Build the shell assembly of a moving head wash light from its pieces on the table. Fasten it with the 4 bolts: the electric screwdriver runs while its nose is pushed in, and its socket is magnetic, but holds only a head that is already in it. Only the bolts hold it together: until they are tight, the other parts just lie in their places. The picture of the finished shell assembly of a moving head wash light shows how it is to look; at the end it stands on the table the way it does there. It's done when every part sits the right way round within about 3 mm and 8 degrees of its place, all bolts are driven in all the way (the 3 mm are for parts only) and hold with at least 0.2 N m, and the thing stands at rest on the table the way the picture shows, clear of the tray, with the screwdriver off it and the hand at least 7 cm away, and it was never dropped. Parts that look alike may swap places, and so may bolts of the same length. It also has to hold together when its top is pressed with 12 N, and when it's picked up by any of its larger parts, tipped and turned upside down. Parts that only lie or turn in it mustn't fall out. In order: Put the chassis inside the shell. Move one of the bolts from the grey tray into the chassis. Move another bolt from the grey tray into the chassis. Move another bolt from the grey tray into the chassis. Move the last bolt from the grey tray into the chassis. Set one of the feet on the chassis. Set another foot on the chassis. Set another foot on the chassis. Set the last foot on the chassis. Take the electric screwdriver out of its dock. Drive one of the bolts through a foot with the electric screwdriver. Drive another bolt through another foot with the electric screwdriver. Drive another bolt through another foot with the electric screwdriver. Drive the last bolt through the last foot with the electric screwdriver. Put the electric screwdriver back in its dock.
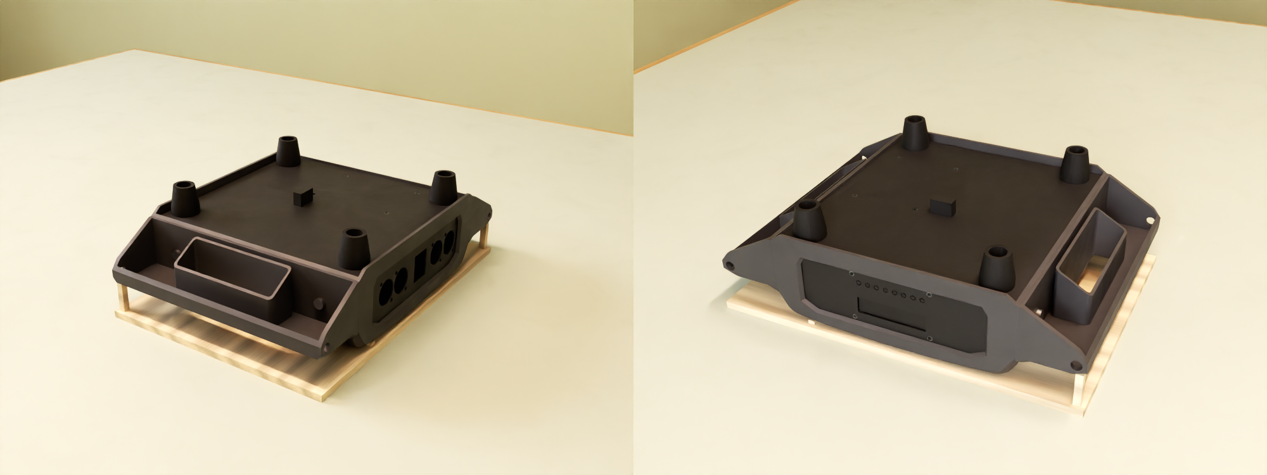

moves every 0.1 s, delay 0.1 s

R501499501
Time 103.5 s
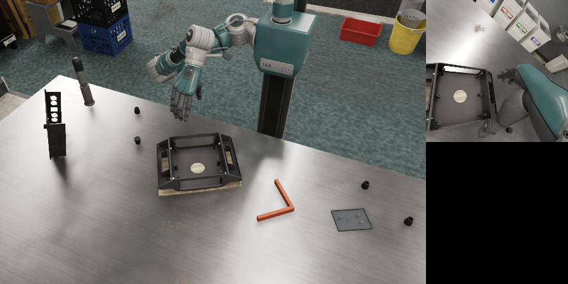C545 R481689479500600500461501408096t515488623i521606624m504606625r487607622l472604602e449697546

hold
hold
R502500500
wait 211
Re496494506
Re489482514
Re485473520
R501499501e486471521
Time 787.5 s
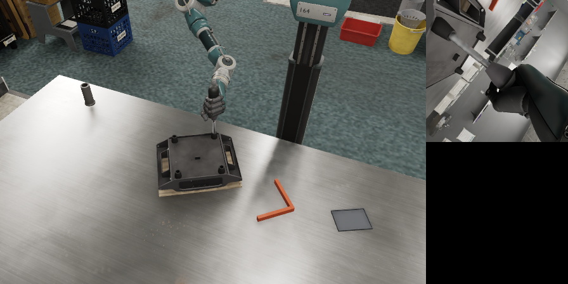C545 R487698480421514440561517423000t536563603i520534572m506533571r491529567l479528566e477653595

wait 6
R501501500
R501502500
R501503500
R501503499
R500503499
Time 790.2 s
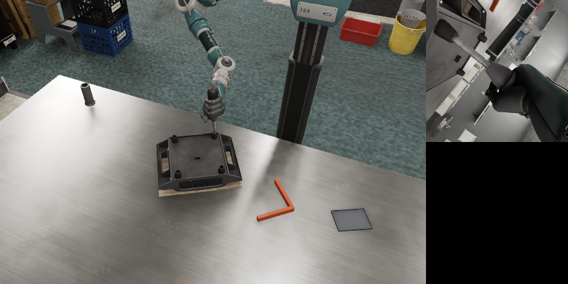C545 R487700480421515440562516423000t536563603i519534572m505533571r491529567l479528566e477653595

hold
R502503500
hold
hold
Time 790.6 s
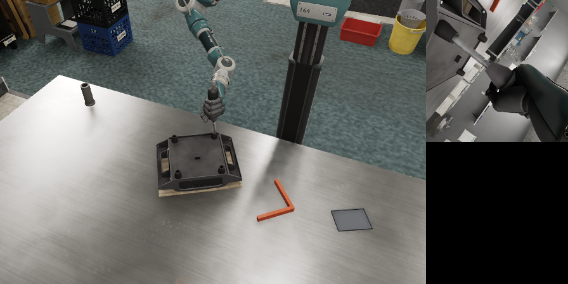C545 R487700480421515440562517423000t536563603i520534572m505533571r491529567l479528566e477654594

R501502501
hold
R501502500i501509484r498512487
R501503500
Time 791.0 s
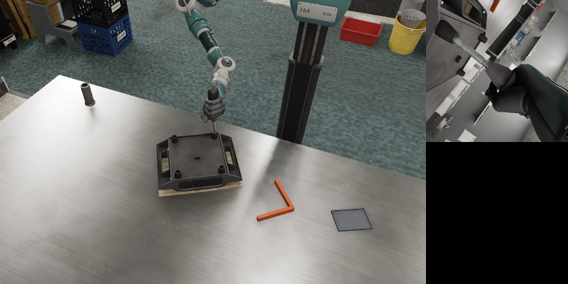C545 R487700480421515440562517423000t536563603i520534572m505533571r491529567l479528566e477654595

R502503500
hold
Rm500511488
hold
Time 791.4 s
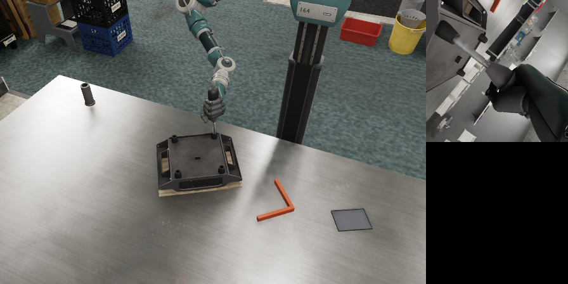C545 R487700480421515440562517423000t536563603i519534572m505533571r491529567l479528566e477654594

hold
hold
hold
R501503500
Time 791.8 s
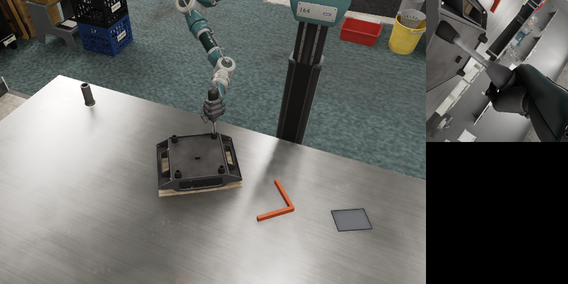C545 R487700480421515440562517423000t536563603i519534572m506533571r491529567l479528566e477654594

Rr499513488
R501503500m499511489
R501503500
hold
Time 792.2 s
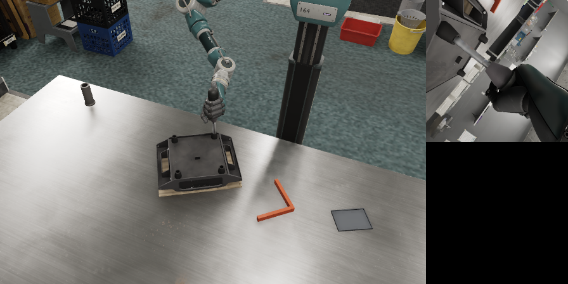C545 R487701480421515440562517423000t536563603i519534572m505533571r491529567l479528566e477654594

R501503500
hold
Rm500511489
R501503500
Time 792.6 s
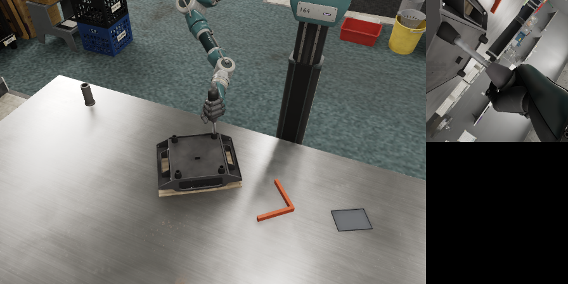C545 R487701480422515440562517424000t536563603i519534572m505533571r491529567l479528566e477654594

Rr499512487
hold
hold
hold
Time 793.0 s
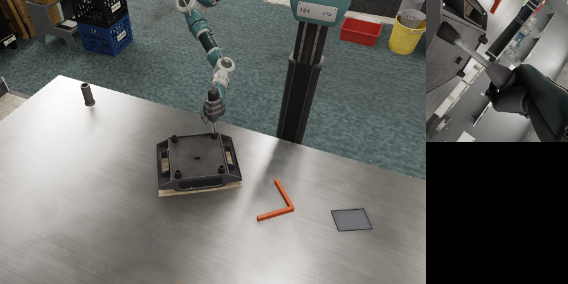C545 R487701480422515439563517424000t536563603i519535572m505533572r491529567l479528566e477654595

hold
hold
hold
R501503500
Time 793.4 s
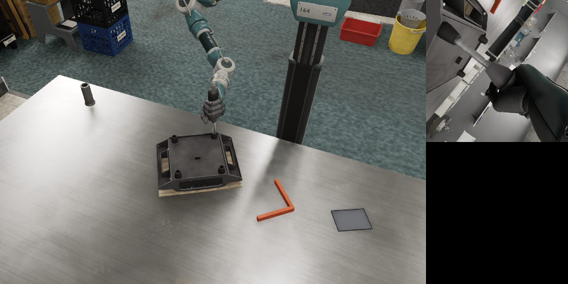C545 R487701480422515439562517424000t536563603i519534572m505533571r491529567l479528566e477654594

hold
hold
hold
Ri502509485
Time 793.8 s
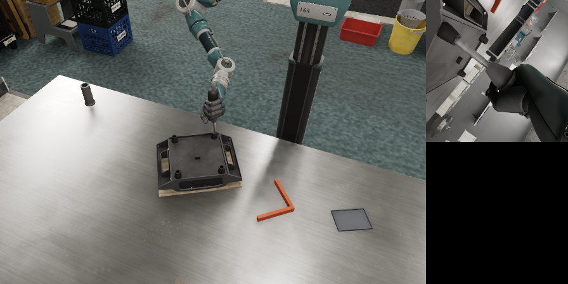C545 R487701480421515440562517423000t536563603i520535572m505533571r491529567l479528566e478654594

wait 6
Rr498512487
hold
hold
hold
Rl500512479
Rm500511488
hold
Ri501509485
hold
hold
hold
